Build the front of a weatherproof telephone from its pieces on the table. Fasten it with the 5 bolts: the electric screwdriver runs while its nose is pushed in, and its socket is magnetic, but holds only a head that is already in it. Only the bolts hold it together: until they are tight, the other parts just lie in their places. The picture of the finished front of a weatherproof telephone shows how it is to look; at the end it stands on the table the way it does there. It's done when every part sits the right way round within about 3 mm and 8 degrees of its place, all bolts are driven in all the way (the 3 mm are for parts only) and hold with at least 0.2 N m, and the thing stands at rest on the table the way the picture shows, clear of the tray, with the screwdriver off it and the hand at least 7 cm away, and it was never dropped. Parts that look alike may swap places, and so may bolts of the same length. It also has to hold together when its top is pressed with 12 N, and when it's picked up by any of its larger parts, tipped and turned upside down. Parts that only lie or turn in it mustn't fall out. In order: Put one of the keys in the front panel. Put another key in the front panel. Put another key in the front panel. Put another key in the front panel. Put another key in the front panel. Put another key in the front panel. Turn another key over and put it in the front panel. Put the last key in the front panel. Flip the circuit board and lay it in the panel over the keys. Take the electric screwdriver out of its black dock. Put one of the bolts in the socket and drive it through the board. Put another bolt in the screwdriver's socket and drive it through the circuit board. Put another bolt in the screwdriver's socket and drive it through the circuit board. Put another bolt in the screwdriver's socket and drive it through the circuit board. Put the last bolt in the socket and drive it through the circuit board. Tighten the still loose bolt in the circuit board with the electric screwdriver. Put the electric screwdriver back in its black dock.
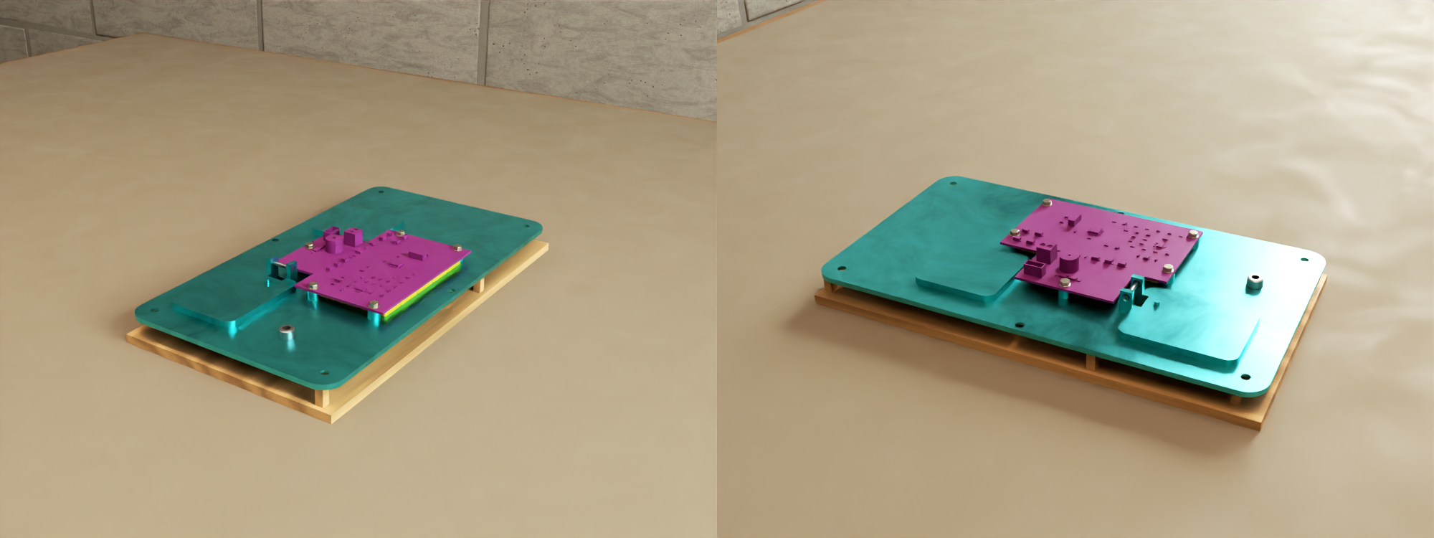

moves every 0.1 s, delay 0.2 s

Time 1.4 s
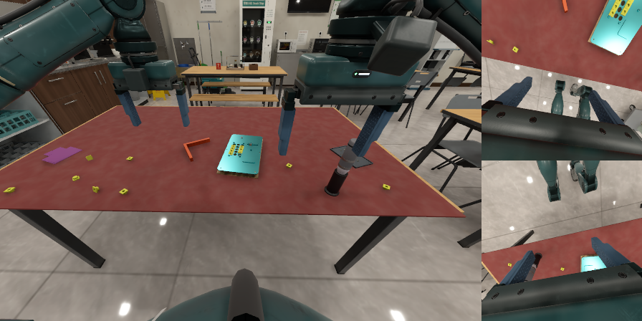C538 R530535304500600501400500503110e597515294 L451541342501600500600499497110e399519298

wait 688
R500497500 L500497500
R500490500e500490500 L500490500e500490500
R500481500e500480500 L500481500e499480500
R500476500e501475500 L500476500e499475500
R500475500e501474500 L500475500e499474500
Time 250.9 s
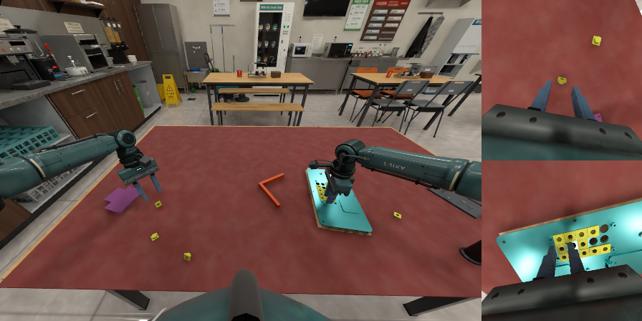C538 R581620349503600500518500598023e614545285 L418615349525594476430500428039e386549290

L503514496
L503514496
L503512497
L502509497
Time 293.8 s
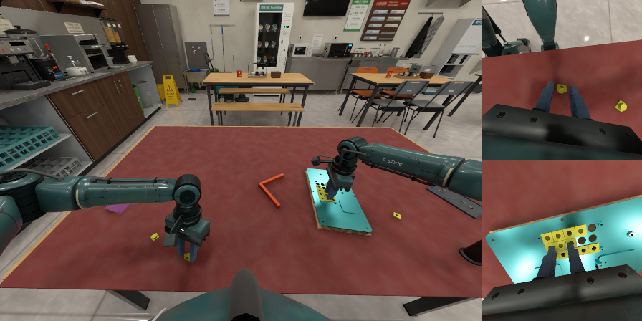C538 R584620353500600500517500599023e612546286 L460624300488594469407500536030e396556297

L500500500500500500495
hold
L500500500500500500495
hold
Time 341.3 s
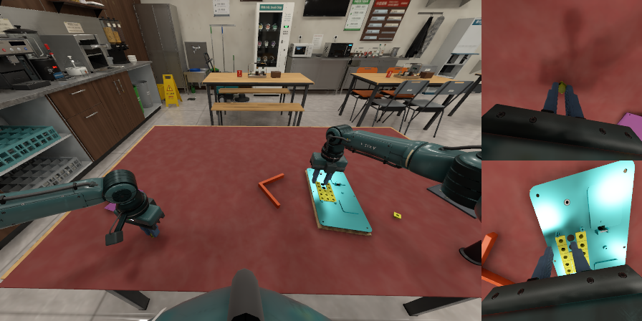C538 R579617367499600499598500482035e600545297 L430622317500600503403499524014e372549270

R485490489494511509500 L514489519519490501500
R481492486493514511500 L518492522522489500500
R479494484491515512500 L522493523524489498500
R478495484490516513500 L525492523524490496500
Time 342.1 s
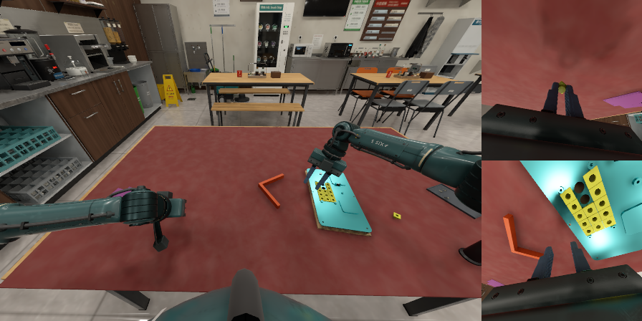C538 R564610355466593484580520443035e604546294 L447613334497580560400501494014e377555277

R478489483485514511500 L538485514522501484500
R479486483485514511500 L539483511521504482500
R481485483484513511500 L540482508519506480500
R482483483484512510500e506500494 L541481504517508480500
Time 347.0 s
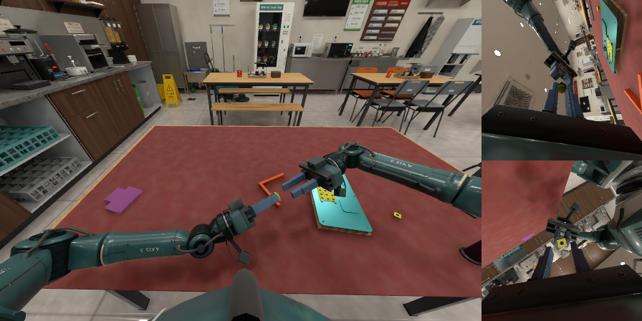C538 R531582324412527462527463411030e615553281 L523584322588475540493577563014e402585285

R488503495
R489502495
R491502496
R494502497
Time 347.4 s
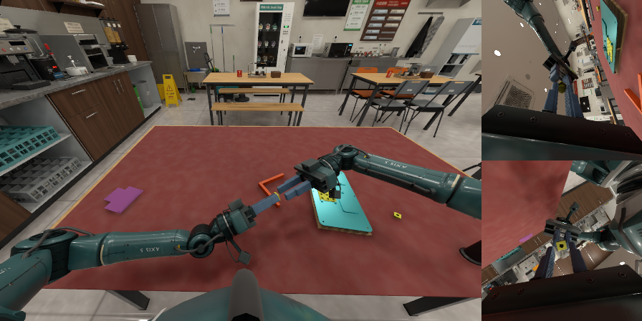C538 R526583322412527460528463412029e614554283 L523584322588475540493577563014e402585285

R496501498
R498501499
hold
R500500500
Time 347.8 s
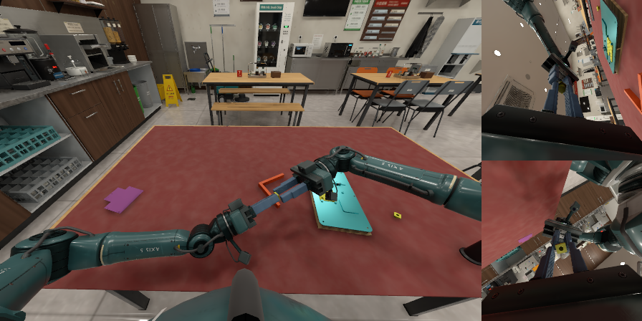C538 R524584321412527461528463412029e614554283 L523584322588475540493577563014e402585285

R500500500500500500493
hold
R500500500500500500493
hold
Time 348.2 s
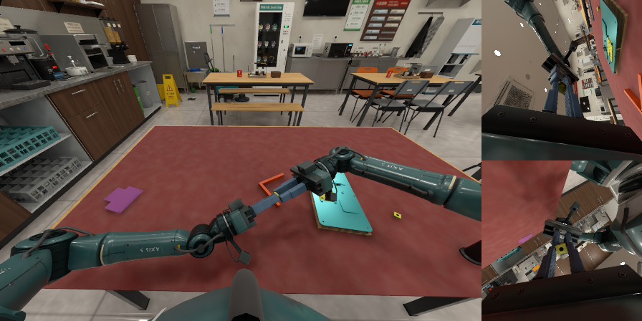C538 R524584321412527461528463412022e614554283 L523584322588475540493577563014e402585285

R500499500500500500493
hold
R500500500500500500493
L500500501500500500500
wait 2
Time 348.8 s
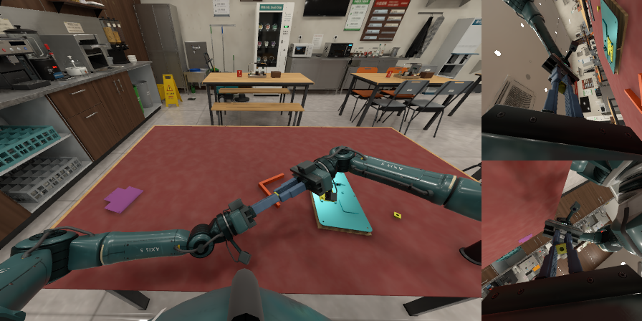C538 R524584322412527461528463412019e614554283 L523584322588475540493577563014e402585285

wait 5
L500500500500500500516
hold
hold
hold
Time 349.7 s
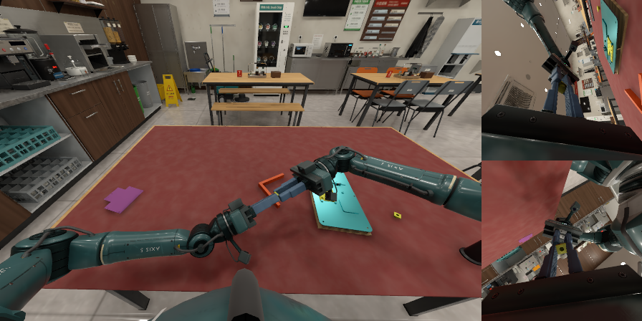C538 R524584322412527461528463412019e614554283 L523583322588475540493577563019e402585285

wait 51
R501499500 L499500500
R502499501 L498501500
R504499502 L495501499
R507498503 L492501499500499500500
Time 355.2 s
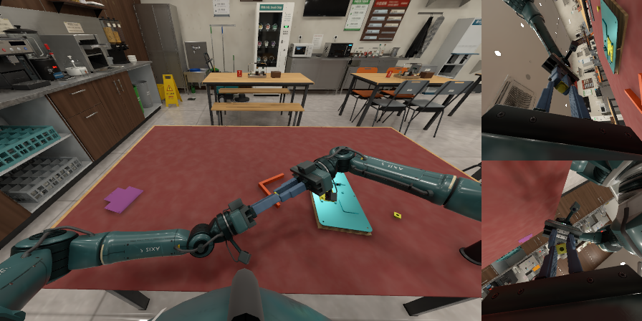C538 R524584321412527461528463412019e614554283 L523584322588475540493577563030e402585285

R510497504 L488501501500497500500
R513497506500500499500 L482501506500493501500
R516498509501500498500 L476500513500488503500
R518501511502500496500 L471500520499484505500e485498486
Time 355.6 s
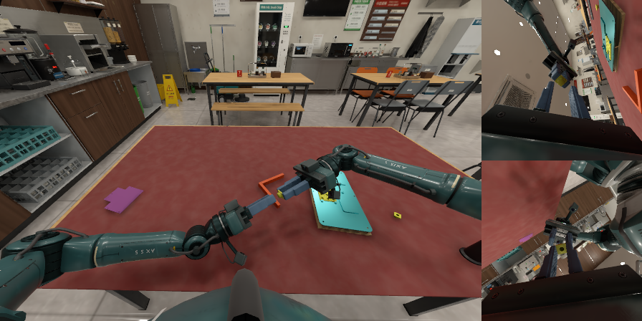C538 R527583323412527461528463412019e614553282 L520584322587475542492577563030e399584283

R519505514503501493500 L467501525498480508500
R520510516504502490500 L464501527497477510500
R522512517504503488500 L462503527496476513500e488486501
R522513518505503486500e500488503 L461505525495477515500
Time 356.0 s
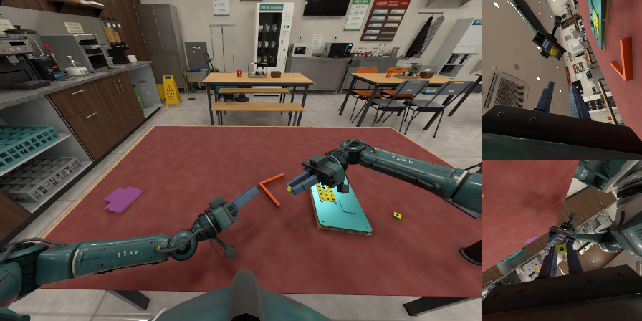C538 R535584328414534462525463410019e615551282 L507584330577482562471576558030e393584277

R522514518506503485500 L461505522493479517500e491480507
R523513519506503485500 L460505519490480518500
R524514520506503485500 L461505515489482519500
R524515521506503485500 L462507512487485520500
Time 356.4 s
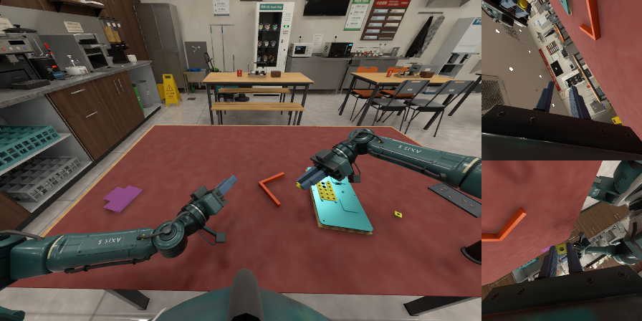C538 R545588336421553469513466407019e614546284 L490585341552503585438570536030e387576279

R524514520506503485500 L463506508485488520500
R524514520506503485500 L464505504483490520500
R525515520506503485500 L466506501481492519500
R525514521506503485500 L468506497479495518500
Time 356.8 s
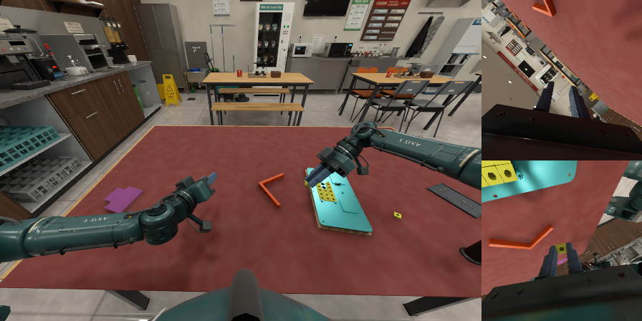C538 R556595345435572478502473404019e613543286 L473588346526532591414551507030e384566281

R524514520506503485500 L470506493478498517500
R524514520506503485500 L473505489477501516500
R525515521506503485500 L474505486476503514500
R525514521506503485500 L476506483475505512500e494480497
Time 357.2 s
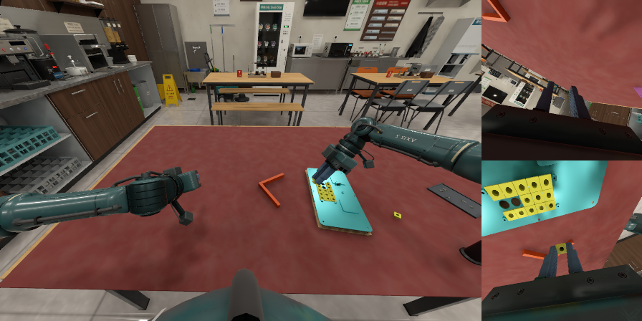C538 R567601354452587488493482402019e610541289 L458591345506563578403523489030e382556283

R524513520506503486500 L479506481475508509500
R522512517505503487500 L481506480475510507500
R518513513504502489500 L483506479475511505500
R514512510504502492500 L486505479476513502500
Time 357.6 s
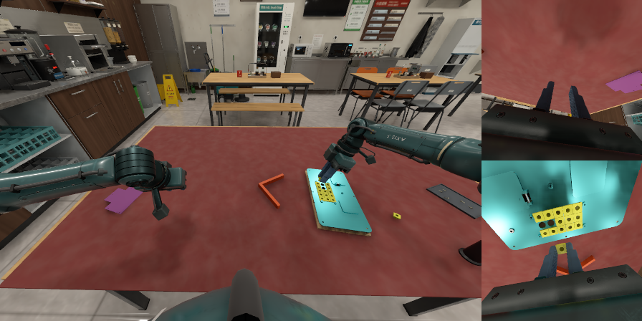C538 R578608363472596498486493401019e606540292 L447594338497587550400501493030e379548282

R510512507503502495500 L489504480478513500500
R506511504501501497500 L491503482482511500500
R502509501 L493503486486508500500
R500506500 L495502491490506500500
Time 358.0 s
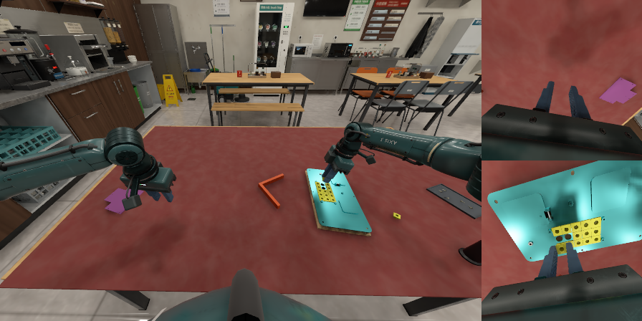C538 R585614368485599504482501402019e604541294 L441596329500599516401497513030e377546280

R499503500 L498501494494504500500
R500502500
hold
hold
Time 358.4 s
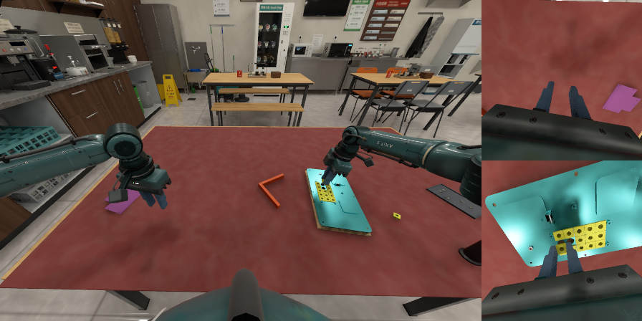C538 R585617368486599503482501402019e603542295 L439597324501600500403500523030e377545280

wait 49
R500501500
R500503500
R499504500
R499504500
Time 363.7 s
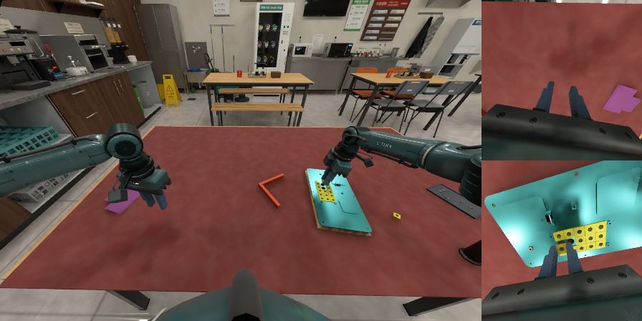C538 R585617368486599503482501402019e603543295 L439597324500600500403500523030e377546280

R500504501
R500503501
R500502500500500498500
R500502499500500496500
